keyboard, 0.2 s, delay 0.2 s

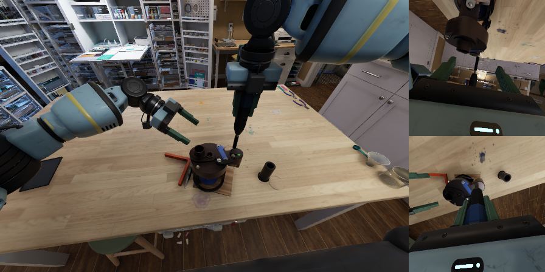R 107 220 318, 0 100 0, 100 0 -1, 32. L -47 318 345, 80 56 -21, 25 0 97, 90. Base. Head -6 45. Camera 541, 0 71 71, 100 0 0

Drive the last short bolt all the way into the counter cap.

R> d1 f1 x31
